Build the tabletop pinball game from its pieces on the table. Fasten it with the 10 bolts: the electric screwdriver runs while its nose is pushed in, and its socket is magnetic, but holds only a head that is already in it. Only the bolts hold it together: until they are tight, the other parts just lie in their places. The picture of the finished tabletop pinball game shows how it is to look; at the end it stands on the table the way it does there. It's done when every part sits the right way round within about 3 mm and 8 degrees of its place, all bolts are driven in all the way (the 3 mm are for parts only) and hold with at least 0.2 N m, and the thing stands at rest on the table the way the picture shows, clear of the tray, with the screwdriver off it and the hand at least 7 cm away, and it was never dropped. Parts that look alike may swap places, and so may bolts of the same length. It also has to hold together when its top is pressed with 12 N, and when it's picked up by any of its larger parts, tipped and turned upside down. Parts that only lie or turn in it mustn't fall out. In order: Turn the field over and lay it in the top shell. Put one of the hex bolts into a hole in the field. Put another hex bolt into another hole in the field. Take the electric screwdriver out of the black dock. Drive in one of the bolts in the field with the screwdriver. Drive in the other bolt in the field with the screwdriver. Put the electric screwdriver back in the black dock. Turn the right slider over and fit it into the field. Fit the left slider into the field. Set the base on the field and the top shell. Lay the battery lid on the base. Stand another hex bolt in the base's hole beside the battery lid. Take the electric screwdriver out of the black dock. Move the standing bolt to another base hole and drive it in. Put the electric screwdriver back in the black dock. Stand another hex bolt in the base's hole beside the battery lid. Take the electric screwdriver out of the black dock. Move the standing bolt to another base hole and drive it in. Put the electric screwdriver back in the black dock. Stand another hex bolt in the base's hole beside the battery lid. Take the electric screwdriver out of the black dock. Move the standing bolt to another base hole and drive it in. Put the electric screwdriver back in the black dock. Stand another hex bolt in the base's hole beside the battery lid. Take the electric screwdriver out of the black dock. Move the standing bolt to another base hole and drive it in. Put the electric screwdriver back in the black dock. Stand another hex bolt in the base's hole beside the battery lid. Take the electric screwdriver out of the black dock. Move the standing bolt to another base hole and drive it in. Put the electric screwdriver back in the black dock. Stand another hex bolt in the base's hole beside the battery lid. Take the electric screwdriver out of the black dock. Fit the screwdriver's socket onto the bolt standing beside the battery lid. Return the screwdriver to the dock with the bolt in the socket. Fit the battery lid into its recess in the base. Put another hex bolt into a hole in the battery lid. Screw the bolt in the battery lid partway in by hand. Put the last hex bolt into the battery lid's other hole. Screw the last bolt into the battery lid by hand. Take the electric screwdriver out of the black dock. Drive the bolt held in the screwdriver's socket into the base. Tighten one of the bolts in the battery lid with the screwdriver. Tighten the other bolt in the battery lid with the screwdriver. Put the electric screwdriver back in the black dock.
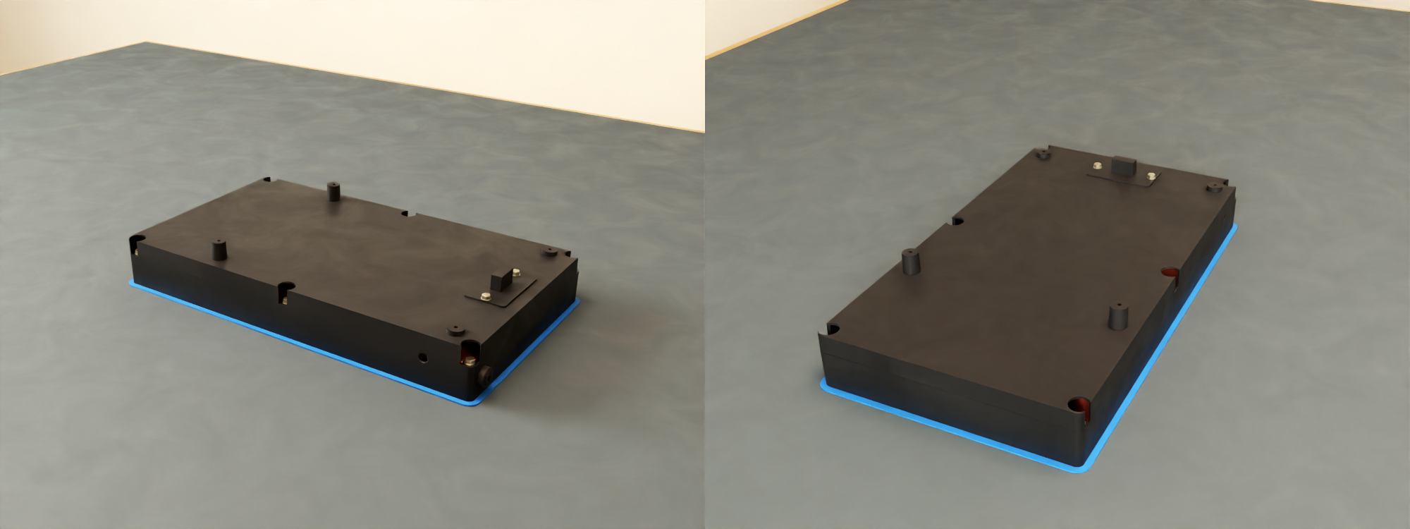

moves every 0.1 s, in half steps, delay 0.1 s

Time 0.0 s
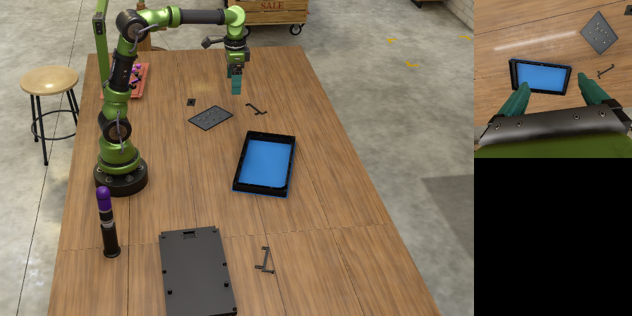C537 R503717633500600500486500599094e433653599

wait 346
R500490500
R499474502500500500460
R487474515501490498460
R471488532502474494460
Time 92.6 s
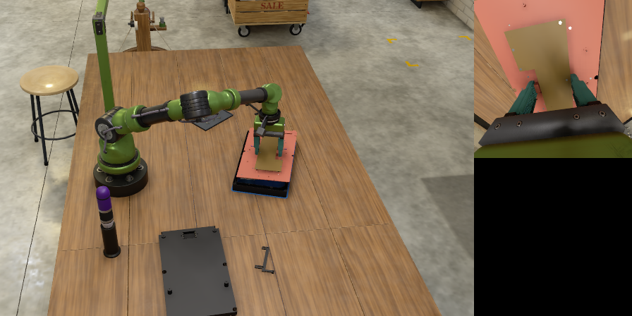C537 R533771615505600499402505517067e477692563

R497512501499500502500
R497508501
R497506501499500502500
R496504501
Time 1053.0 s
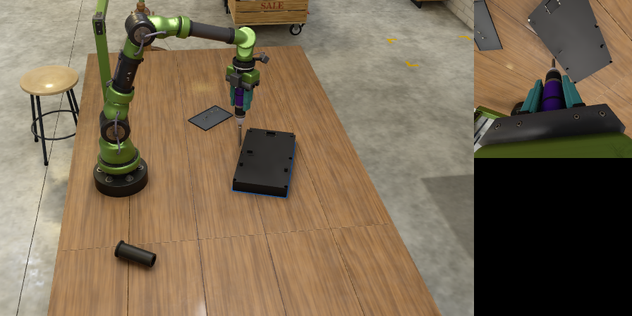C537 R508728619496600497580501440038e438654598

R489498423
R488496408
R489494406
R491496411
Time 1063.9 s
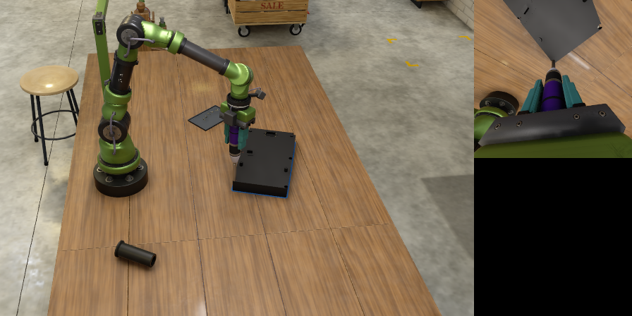C537 R505738583496600496580501440038e435653591

hold
hold
hold
R500514500
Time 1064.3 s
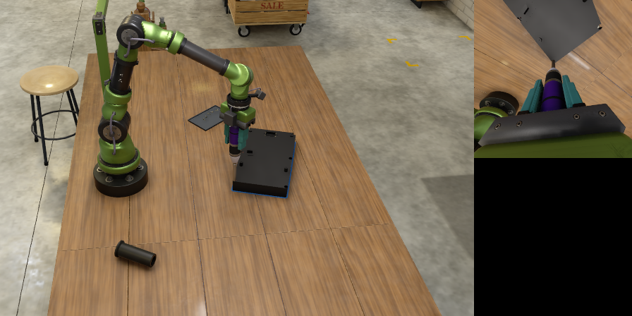C537 R505739583496600496580501440038e435653591

hold
hold
hold
hold
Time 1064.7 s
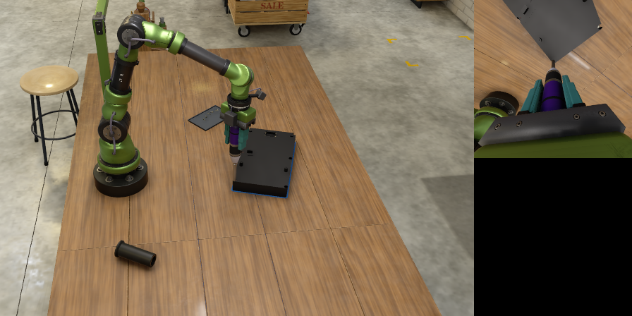C537 R505739583495600496580501440038e435653591

hold
hold
hold
hold
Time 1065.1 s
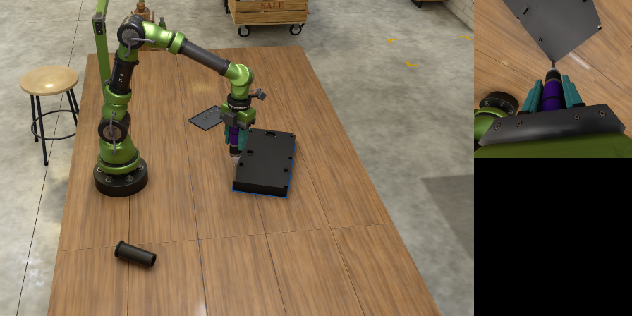C537 R505739583496600496580501440038e435653591

hold
hold
hold
hold
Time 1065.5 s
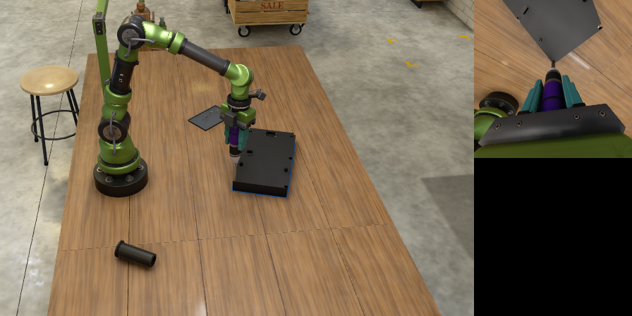C537 R505739583496600496580501440038e435653591

hold
hold
hold
hold
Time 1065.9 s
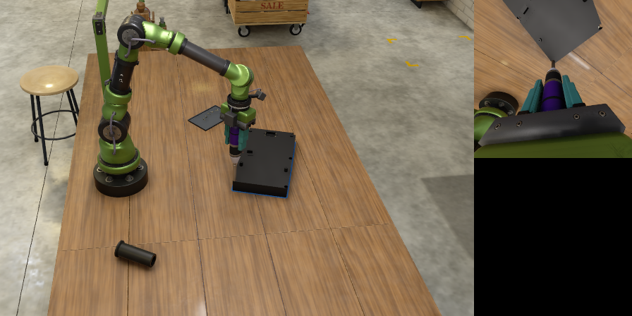C537 R505739583496600496580501441038e435653591

hold
hold
hold
hold
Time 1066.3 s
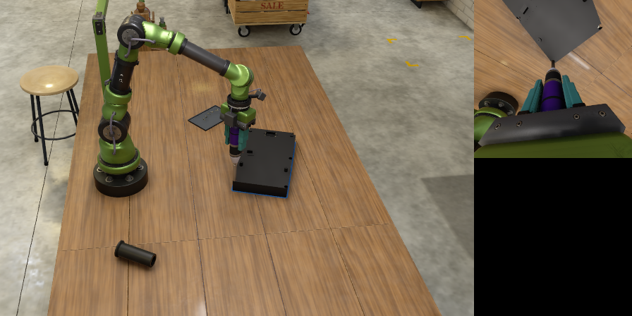C537 R505739583496600496580501440038e435653591

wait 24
R500506500
R500500500
R500498500
R500500500
R498500499
